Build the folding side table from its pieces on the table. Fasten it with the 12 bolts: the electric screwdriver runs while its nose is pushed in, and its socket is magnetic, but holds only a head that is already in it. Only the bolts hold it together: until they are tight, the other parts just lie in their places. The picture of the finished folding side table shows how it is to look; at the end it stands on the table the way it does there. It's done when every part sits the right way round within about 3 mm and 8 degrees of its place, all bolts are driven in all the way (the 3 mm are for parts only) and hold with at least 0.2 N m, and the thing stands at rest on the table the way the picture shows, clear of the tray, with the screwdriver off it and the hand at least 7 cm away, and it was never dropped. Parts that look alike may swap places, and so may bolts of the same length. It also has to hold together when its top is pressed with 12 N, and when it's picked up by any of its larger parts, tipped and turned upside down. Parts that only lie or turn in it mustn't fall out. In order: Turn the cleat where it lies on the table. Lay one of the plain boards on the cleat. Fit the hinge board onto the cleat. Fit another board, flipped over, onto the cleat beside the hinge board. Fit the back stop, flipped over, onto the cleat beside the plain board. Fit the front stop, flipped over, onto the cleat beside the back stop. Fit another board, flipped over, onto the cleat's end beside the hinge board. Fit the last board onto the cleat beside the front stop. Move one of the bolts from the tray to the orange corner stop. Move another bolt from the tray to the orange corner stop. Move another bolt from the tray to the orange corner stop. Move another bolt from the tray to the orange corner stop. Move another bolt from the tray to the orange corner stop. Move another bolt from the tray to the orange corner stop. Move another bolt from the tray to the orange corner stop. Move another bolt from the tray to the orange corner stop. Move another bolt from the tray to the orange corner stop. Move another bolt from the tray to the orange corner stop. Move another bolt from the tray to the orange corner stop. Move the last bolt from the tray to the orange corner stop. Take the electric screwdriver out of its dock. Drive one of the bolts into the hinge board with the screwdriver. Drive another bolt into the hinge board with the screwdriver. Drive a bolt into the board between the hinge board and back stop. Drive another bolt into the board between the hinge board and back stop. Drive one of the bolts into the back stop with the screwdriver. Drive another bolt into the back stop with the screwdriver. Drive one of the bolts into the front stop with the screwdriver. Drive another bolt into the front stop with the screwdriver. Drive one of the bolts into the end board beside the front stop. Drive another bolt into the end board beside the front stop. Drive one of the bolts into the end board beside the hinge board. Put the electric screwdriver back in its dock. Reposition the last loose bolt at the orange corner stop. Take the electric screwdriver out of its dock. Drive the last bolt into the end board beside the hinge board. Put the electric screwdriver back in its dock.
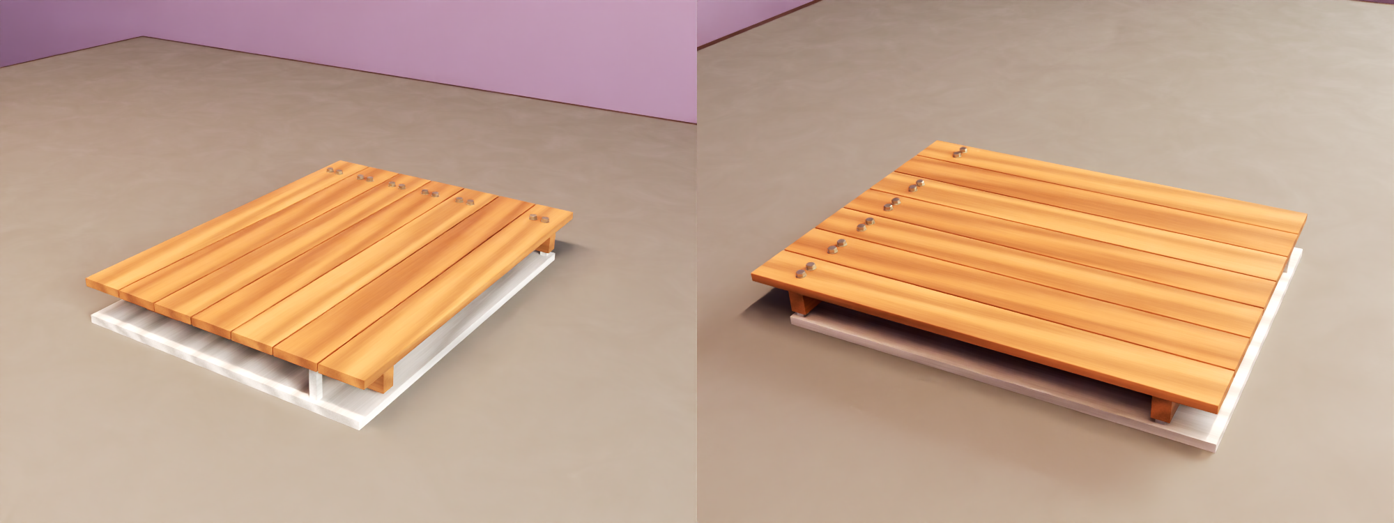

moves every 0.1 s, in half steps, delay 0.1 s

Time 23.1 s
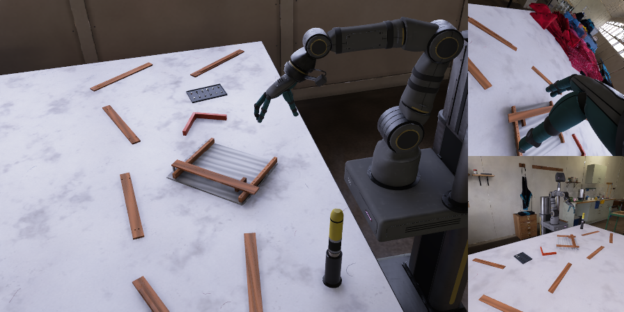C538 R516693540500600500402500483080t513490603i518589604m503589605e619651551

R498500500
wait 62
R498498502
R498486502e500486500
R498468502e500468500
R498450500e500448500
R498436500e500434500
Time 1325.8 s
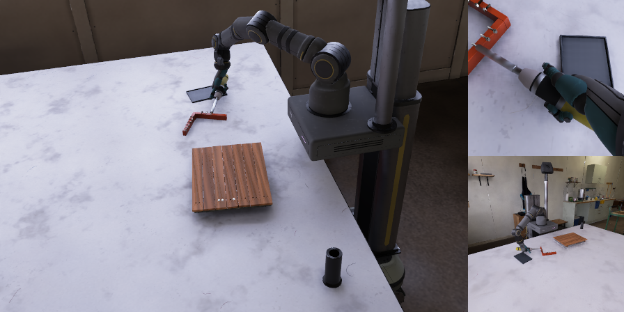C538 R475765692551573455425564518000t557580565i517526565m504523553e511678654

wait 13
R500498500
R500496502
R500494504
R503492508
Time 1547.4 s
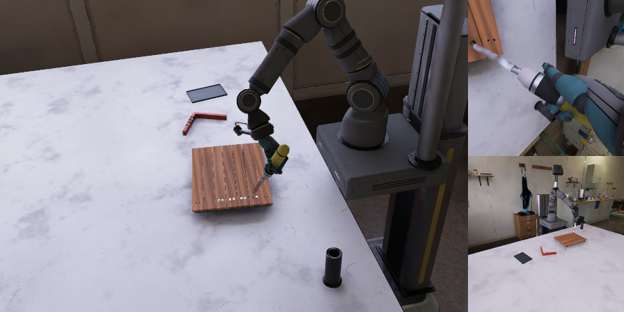C538 R510727513479565427591541510000t557580565i518526563m504524552e549639580

hold
hold
hold
hold
hold
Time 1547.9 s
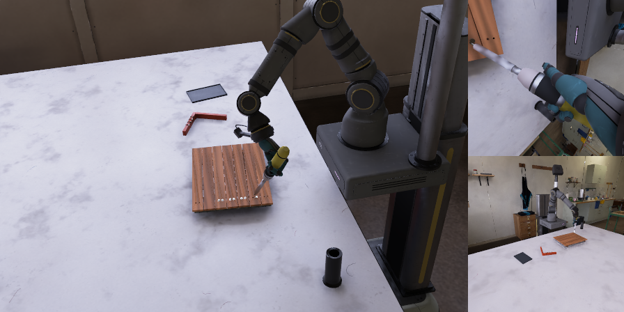C538 R510728513479565427591541510000t557580565i518526563m504524552e549639580

hold
hold
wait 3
Re503496488
Re508492475
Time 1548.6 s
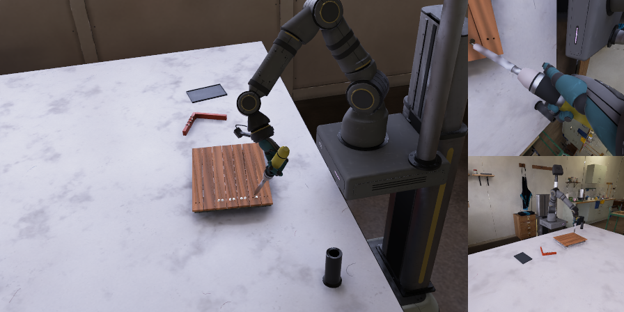C538 R510728513479565427591541510000t557580565i518526563m504524552e549639580

Re512488467
hold
hold
hold
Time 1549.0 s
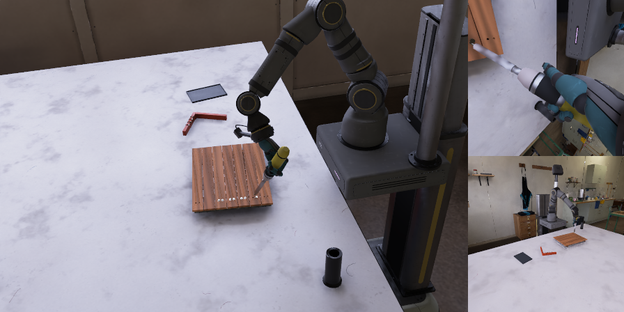C538 R510728513479565427591541510000t557580565i518526563m504524552e550638576

hold
hold
hold
hold
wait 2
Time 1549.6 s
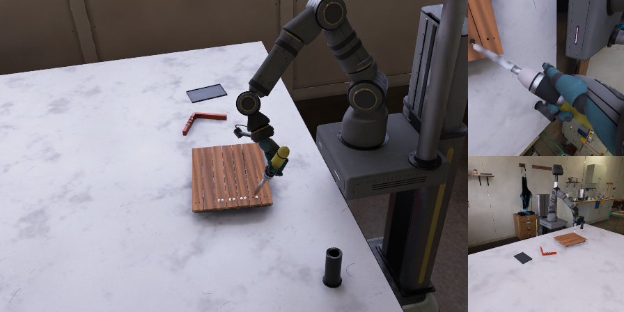C538 R510728513479565427591541510000t557580565i518526563m504524552e550637576

hold
hold
hold
hold
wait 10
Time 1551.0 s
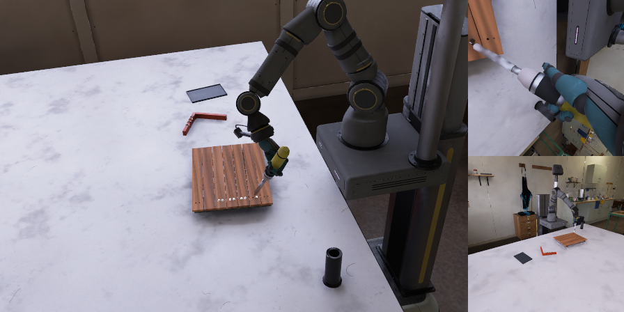C538 R510728513479565427591541510000t557580565i518526563m504524552e550637576

hold
hold
hold
hold
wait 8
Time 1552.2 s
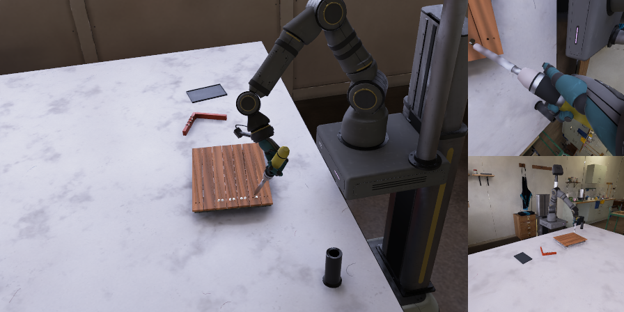C538 R510728513479565427591541510000t557580565i518526563m504524552e550637576

hold
hold
hold
R498498502
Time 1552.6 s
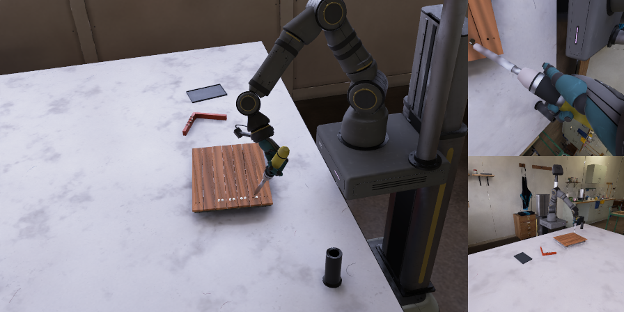C538 R510728513479565427591541510000t557580565i518526563m504524552e550637576

R494504502
R490510505
R488512505
R490510505
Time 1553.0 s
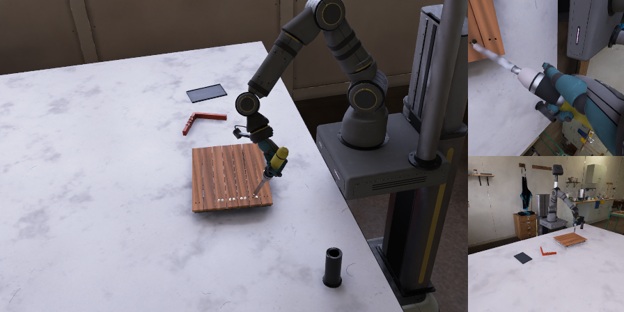C538 R509729513479565427591541510000t557580565i518526563m504524552e550638576

R494508504
hold
R500504502
R502502500
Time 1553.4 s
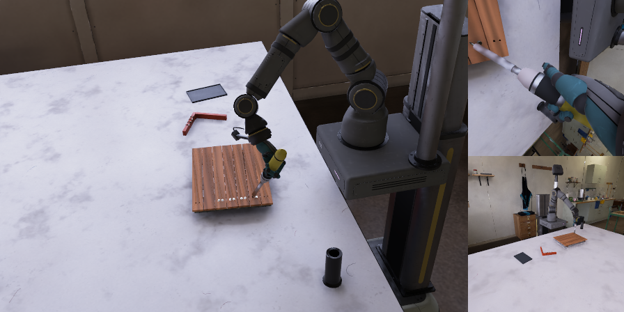C538 R508730514479565427591541510000t557580565i518526563m504524552e548639576

R502502498
R502500498
R502500498
R504500498
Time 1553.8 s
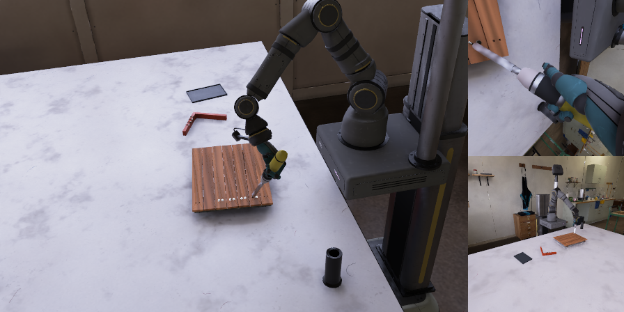C538 R509731513478565427591541510000t557580565i518526563m504524552e548639576

R504502498
R502500500498500498500
R491490511491500489500
R477482522483500479500
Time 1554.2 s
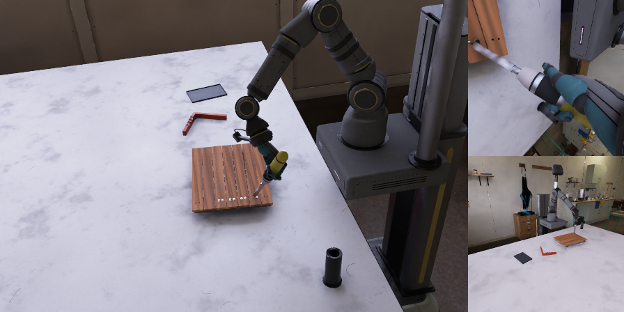C538 R509731513479565427591541510000t557580565i518526563m504524552e548639576

R464474533476500472500
R458474537472500468500
R457474539470500466500i500499494
R455478541469500464500
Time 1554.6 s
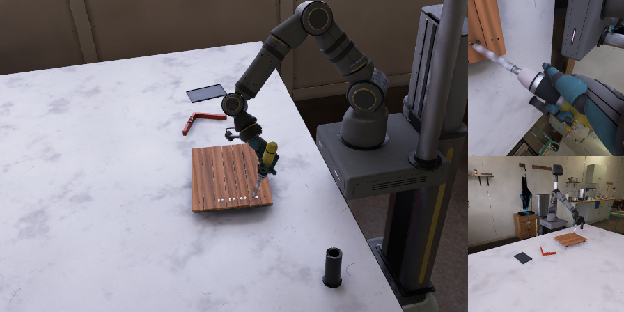C538 R504727518489557418596527505000t557580565i518526563m504524552e541645582

R453482541469500464500
R455486539472500466500
R466492530478500475500
R479496517
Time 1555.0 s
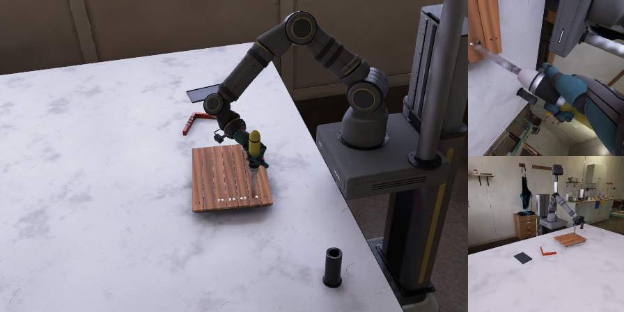C538 R497724523498544410600509502000t557580565i518526563m504524552e533654587

hold
hold
hold
R500498502
